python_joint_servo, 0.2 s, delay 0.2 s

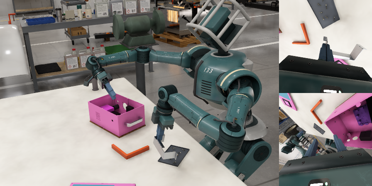R joints 97 32 -97 51 -40 101 20, 531 -172 212, -39 59 -71, -7 -79 -62, 53. L joints 73 58 -64 126 -96 95 -108, 395 198 151, 16 -12 -98, -11 98 -14, 1. Torso joints 307. Base. Camera 703 1341 833, -19 -91 -38, -97 22 -5
right.servo_j([1.686, 0.550, -1.686, 0.894, -0.694, 1.760, 0.346])
right.gripper.move(0.053)
left.servo_j([1.281, 1.005, -1.115, 2.193, -1.671, 1.650, -1.885])
left.gripper.move(0.001)
torso.move(0.307)
base.move(0.000, 0.000, 0.000)

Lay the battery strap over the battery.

right.servo_j([1.556, 0.476, -1.509, 0.860, -0.538, 1.781, 0.019])
left.servo_j([1.391, 0.708, -1.178, 2.130, -1.717, 1.676, -2.032])
left.gripper.move(0.000)
